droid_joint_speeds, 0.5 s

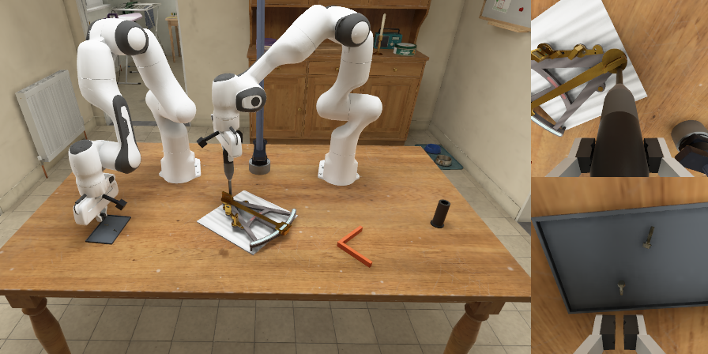R joints -42 17 10 153 -16 11 84, 416 -560 44, 0 -1 -100, 98 -19 0, 6. L joints 9 5 56 132 -6 45 4, 281 -109 229, 1 0 -100, -91 -42 -1, 37. Camera 1387 28 822, -85 0 -53, -1 100 1

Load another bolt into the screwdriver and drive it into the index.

[0.08, 0.11, -0.09, -0.04, -0.05, -0.07, 0.06, 0.90, 0.00, 0.00, 0.00, 0.00, 0.00, 0.00, 0.00, 0.66]
